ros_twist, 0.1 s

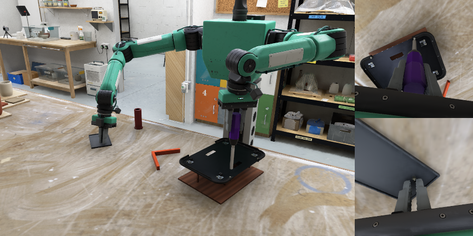R 655 -425 20, 25 4 -97, -16 99 0, 9. L 720 242 275, -3 -2 -100, 65 -76 0, 29. Base. Camera 1539 510 650, -80 -47 -38, -51 86 1

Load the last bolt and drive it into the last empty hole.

right_twist: {linear: {x: 0.000, y: 0.000, z: 0.000}, angular: {x: 0.00, y: 0.00, z: 0.00}}
right_gripper: {position: 0.010}
left_twist: {linear: {x: 0.000, y: 0.000, z: 0.000}, angular: {x: 0.00, y: 0.00, z: 0.00}}
left_gripper: {position: 0.000}
cmd_vel: {linear: {x: 0.000, y: 0.000}, angular: {z: 0.00}}
